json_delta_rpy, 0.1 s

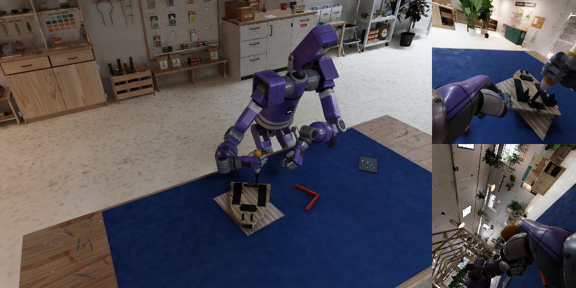R 372 -384 250, -15 98 13, 99 14 9, 0, tips 36 64 103, 20 35 72, 5 34 71, -9 31 66. L 390 -302 137, -34 -64 -68, -93 34 15, 0, tips 35 -65 102, 21 -42 64, 5 -40 64, -10 -38 58. Base. Camera 1393 -1102 1104, -77 34 -54, 43 90 -5

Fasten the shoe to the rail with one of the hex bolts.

{}
